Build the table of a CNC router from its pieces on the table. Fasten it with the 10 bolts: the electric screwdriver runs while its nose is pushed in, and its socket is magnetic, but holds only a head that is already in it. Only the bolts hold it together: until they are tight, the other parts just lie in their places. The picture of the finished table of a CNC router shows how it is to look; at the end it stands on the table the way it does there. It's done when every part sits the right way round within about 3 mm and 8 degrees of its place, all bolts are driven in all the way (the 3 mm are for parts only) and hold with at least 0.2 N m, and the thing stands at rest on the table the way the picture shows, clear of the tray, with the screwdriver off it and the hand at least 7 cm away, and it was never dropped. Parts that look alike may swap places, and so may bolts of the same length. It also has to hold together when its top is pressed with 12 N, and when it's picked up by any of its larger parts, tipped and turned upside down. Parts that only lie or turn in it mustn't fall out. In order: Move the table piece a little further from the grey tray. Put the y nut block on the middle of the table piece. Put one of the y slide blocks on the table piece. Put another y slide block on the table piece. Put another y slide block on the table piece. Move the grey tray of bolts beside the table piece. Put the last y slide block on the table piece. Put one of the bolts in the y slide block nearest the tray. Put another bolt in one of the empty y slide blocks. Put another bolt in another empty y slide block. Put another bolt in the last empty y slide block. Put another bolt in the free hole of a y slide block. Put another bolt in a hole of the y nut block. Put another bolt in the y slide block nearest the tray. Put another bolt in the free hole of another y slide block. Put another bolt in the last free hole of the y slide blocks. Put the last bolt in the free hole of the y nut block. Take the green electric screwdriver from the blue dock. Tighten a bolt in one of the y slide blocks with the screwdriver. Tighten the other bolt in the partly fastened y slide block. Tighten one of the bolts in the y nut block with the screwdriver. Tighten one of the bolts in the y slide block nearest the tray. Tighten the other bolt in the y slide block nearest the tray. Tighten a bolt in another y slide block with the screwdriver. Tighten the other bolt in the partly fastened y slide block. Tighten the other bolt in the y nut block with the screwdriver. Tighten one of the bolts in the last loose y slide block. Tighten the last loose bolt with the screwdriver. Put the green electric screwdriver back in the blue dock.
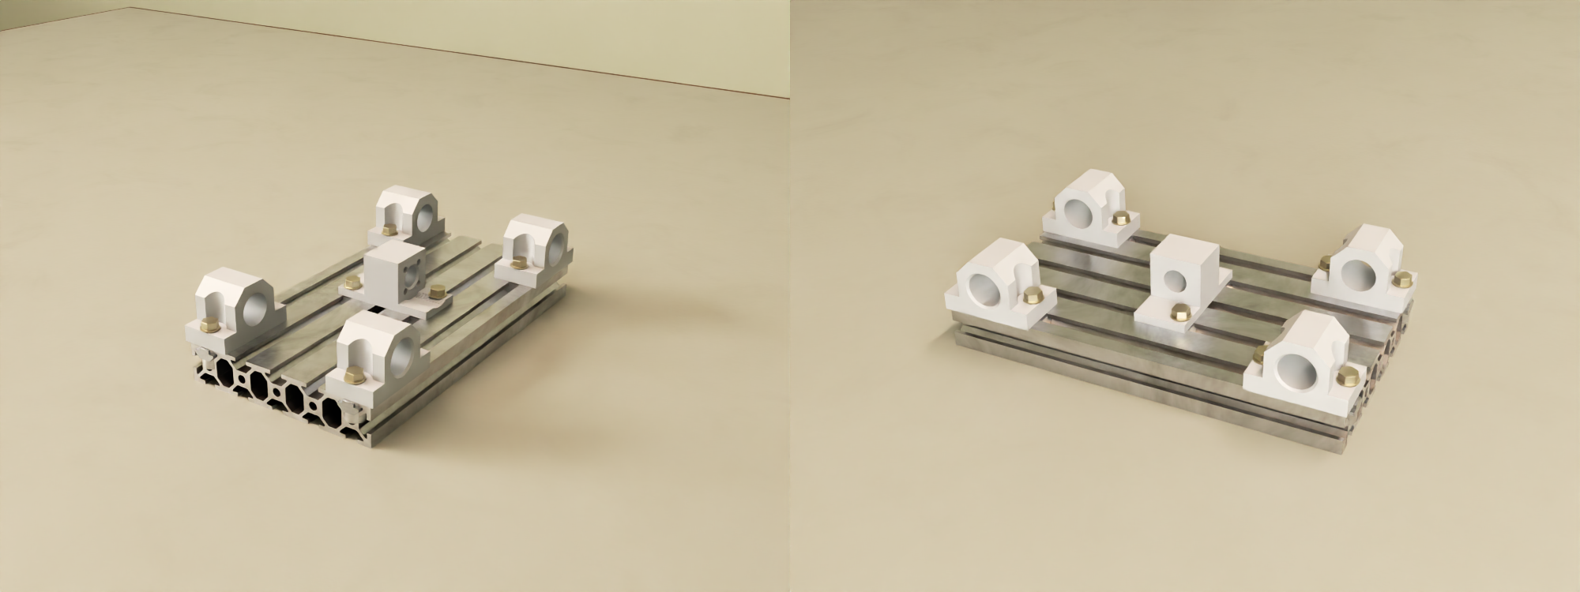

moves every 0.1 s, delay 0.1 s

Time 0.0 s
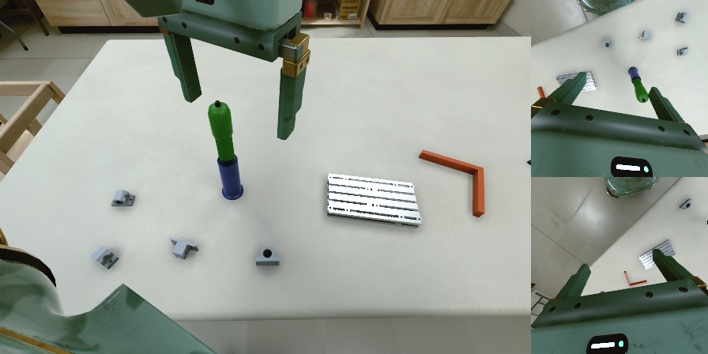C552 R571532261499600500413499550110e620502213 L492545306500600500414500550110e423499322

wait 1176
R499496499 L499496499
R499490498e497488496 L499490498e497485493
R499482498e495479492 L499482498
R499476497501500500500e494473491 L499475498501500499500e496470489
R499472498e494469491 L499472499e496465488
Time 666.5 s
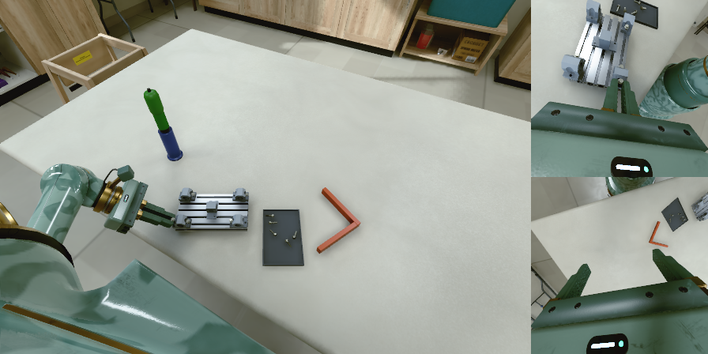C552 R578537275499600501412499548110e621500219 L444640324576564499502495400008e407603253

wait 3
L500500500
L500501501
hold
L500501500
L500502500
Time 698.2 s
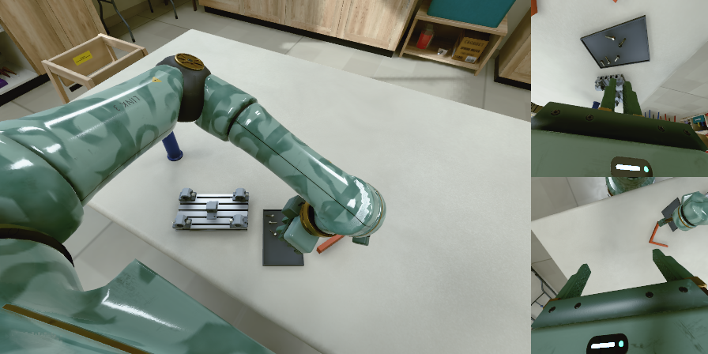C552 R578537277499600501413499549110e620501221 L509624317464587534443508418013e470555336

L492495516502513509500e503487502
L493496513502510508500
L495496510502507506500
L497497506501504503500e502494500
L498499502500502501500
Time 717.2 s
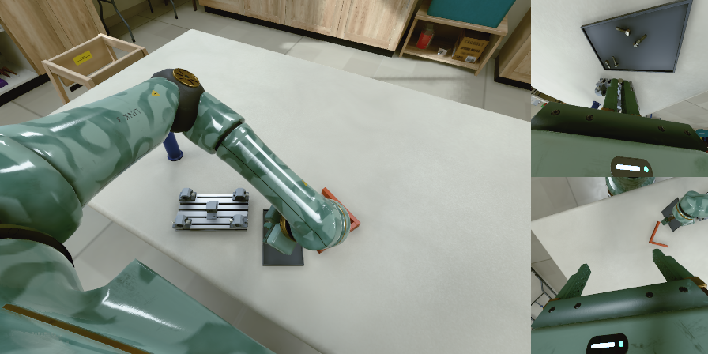C552 R578537277499600501413499549110e620501221 L501636325468584544461531413008e463559336

L481487503509478483500
L481486504509478483500
L482488504508478484500
L482489505509478483500
L482490505509479483500
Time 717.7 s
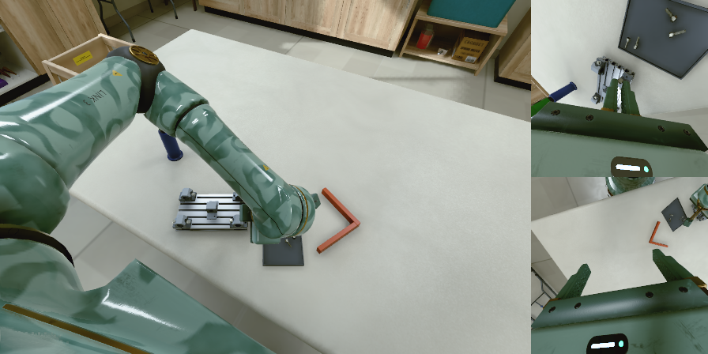C552 R578537277499600501413499549110e620501221 L492629327477585547512550414008e449553340

L482492505509478483500
L483496504509478484500
L483499504509478484500
L484501505509478483500
L484503504509478483500
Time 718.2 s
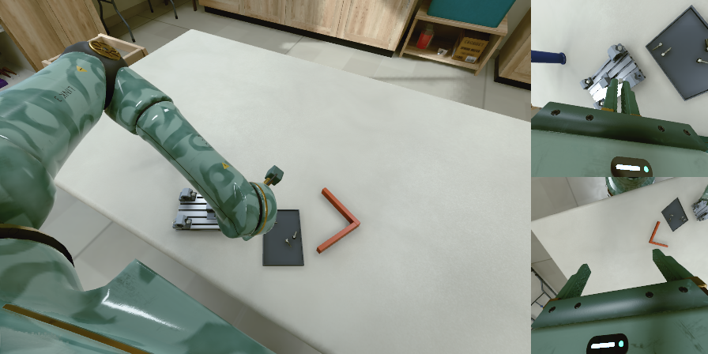C552 R578537277499600501413499549110e620501221 L483627330483583553556552436008e438552339

L483505503509478483500
L482508503509478483500
L482510504509479483500
L485509504509479483500
L488507504509478483500
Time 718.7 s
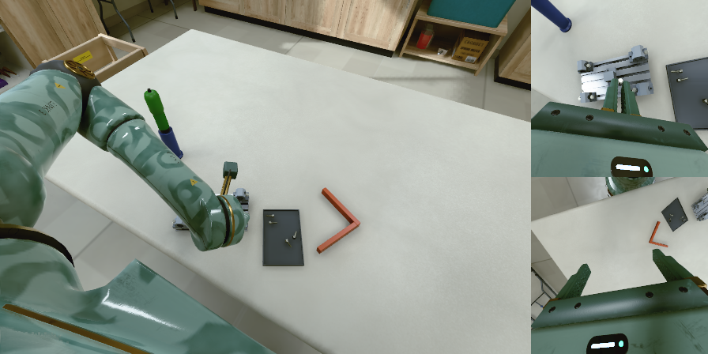C552 R578537277499600501413499549110e620501221 L473631333486578561592533479008e425559335

L490507503508478483500
L491507502509479483500
L493508501508481485500
L494509501507483487500
L496512501504490492500
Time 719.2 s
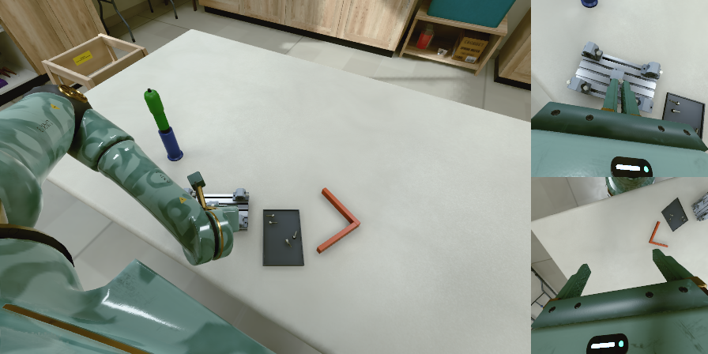C552 R578537277499600501413499549110e620501221 L469635334484572567598504519008e421566331

L498515500
L500511499
L500504499500500500500
hold
hold
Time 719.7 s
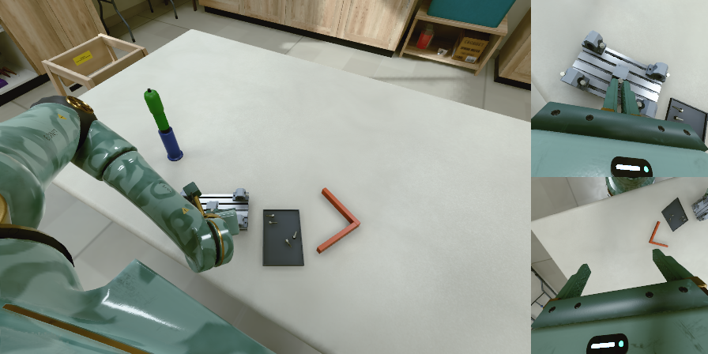C552 R578537277499600501413499549110e620501221 L468640334483572568597501522008e422568330

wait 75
L500500499
L501501498
L502502498
L502502498
L501502498
L500501498
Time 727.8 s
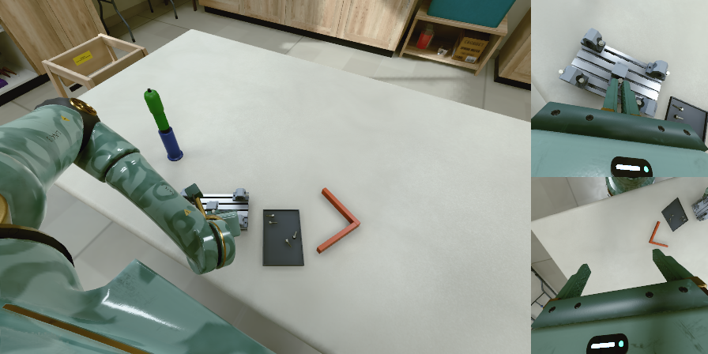C552 R578537277499600501413499549110e620501221 L469641334483572568597502522008e423569330

L500501498
L500501499
L500501499
L500501499
hold
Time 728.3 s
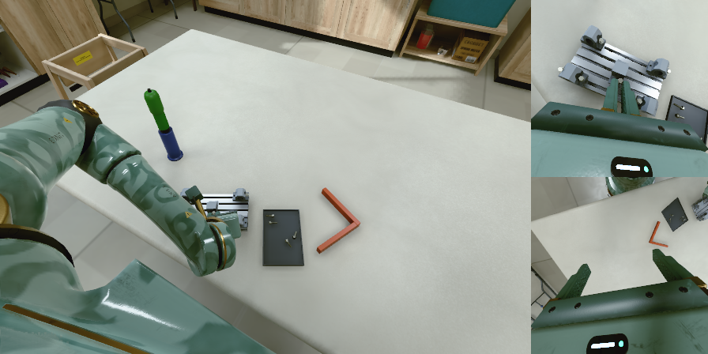C552 R578537277499600501413499549110e620501221 L469641333483572568597502522008e423570330

hold
L500499499
hold
L501499499
L501500499
hold
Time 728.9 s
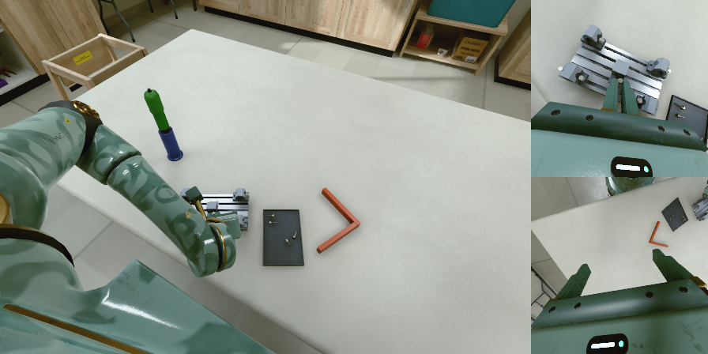C552 R578537277499600501413499549110e620501221 L469642333483572568597502522008e423570330

L501500500
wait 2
L501500499
L501501500
hold
L500500500
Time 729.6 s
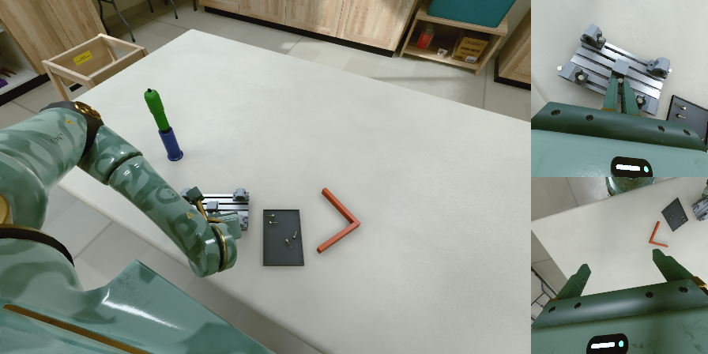C553 R578537275499600501413499549110e620501219 L469642330483572568597502523008e423570327

L500501500
L500502499
L499502499
L500502499
L500502500
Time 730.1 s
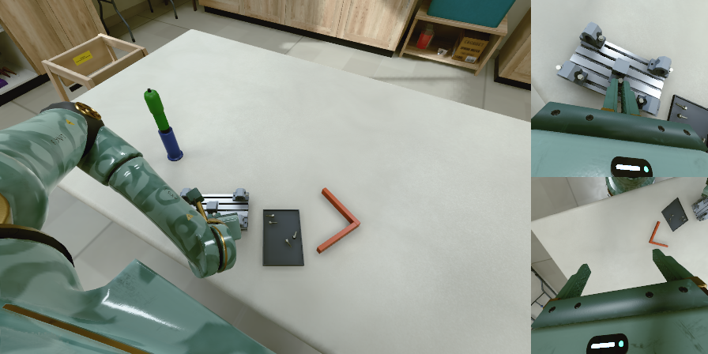C552 R578537277499600501413499549110e620501221 L469643333483572568597502522008e423570329

hold
hold
hold
hold
hold
hold
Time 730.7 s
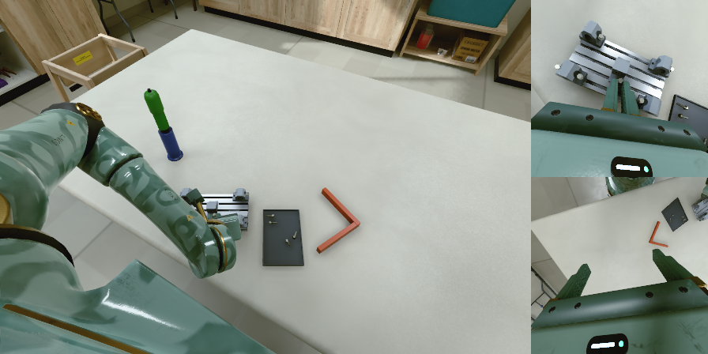C552 R578537277499600501413499549110e620501221 L469644333483572568597501522008e424570329

hold
hold
hold
hold
hold
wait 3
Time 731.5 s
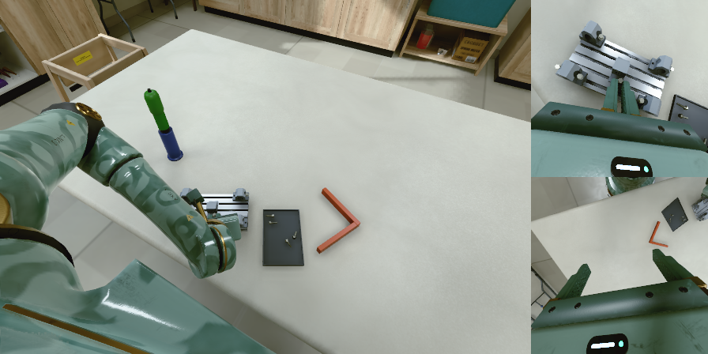C552 R578537277499600501413499549110e620501221 L469644333483572568597501522008e423570330

hold
hold
hold
hold
hold
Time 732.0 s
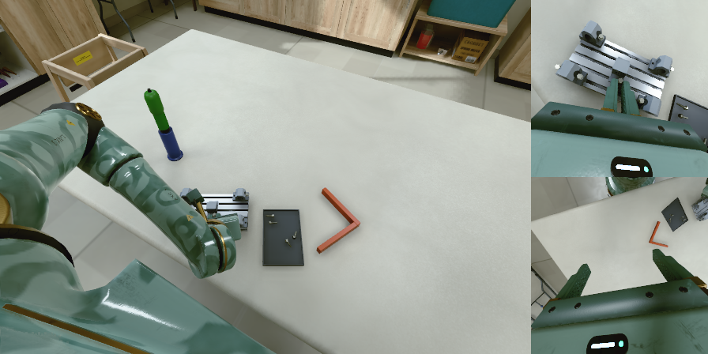C552 R578537277499600501413499549110e620501221 L469644333483572568597501522008e423570329

hold
hold
hold
hold
hold
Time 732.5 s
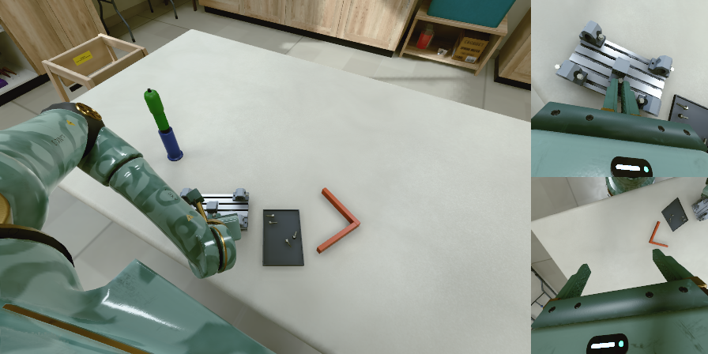C552 R578537277499600501413499549110e620501221 L469644333483572568597501522008e423570330

hold
hold
hold
hold
hold
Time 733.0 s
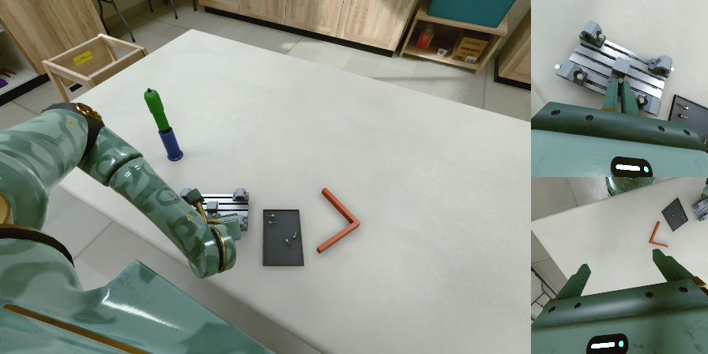C552 R578537277499600501413499549110e620501221 L469644333483572568597501522008e423570330

hold
hold
hold
hold
hold
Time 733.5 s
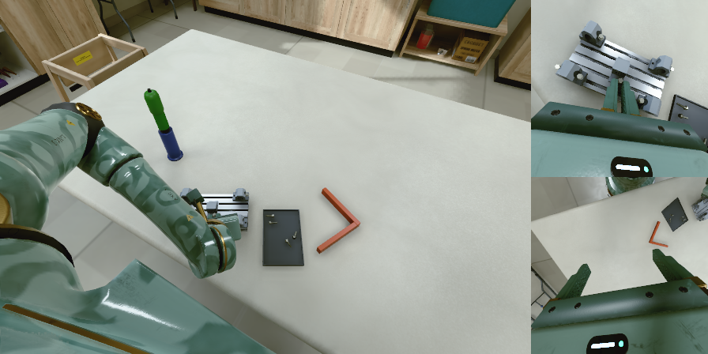C552 R578537277499600501413499549110e620501221 L469644333483572568597501522008e423570330

hold
hold
hold
hold
hold
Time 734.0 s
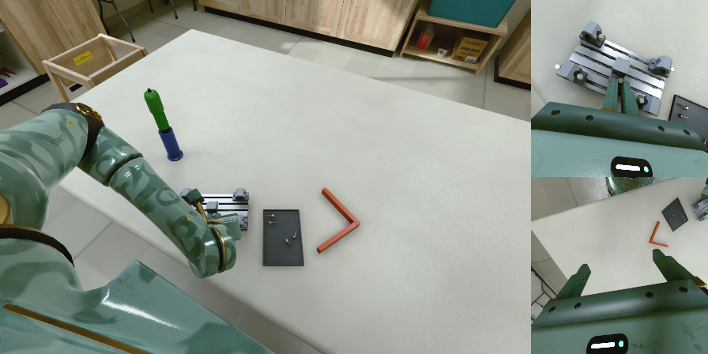C552 R578537277499600501413499549110e620501221 L469644333483572568597501522008e423570330

hold
hold
hold
hold
hold
hold
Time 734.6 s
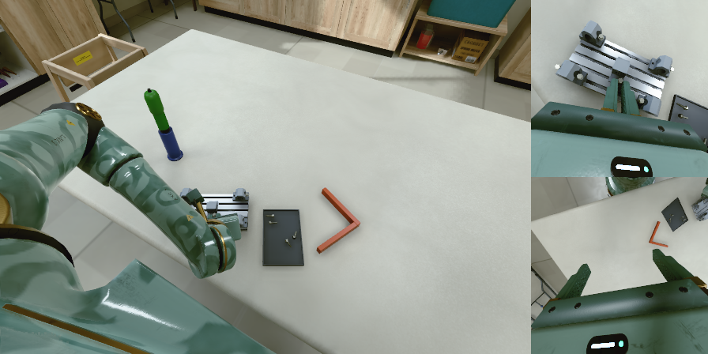C552 R578537277499600501413499549110e620501221 L469644333483572568597501522008e423570330

hold
hold
hold
hold
hold
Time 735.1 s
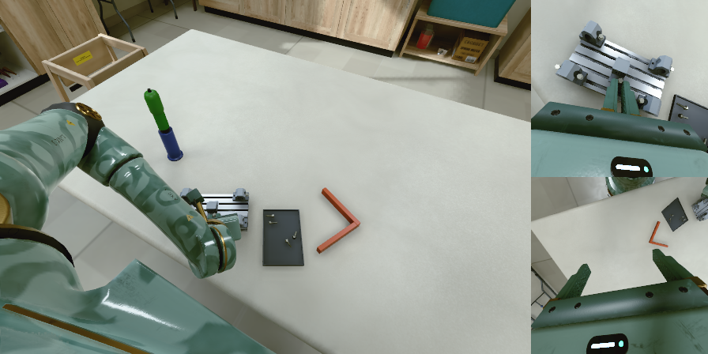C552 R578537277499600501413499549110e620501221 L469644333483572568597501522008e424570330

hold
hold
hold
hold
hold
hold
